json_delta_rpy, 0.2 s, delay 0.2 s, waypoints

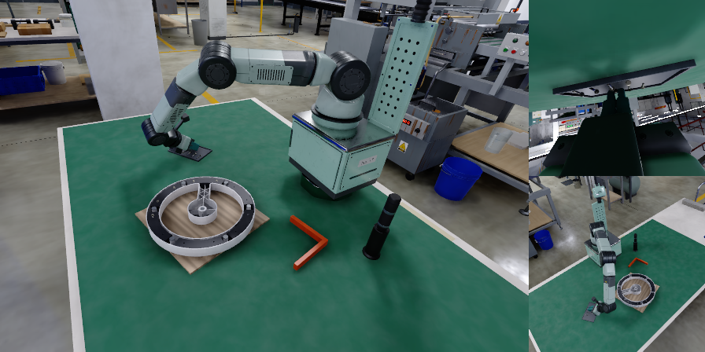R 345 -419 22, -69 -38 -62, 48 -88 0, 6. Camera 659 572 616, -45 -68 -58, -85 52 6

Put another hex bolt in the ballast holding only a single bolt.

{"arm": {"position": {"x": 1.3, "y": 1.8, "z": 4.7}, "rotation": {"roll": 0.0, "pitch": -0.1, "yaw": 0.0}, "grip": 0.00}}
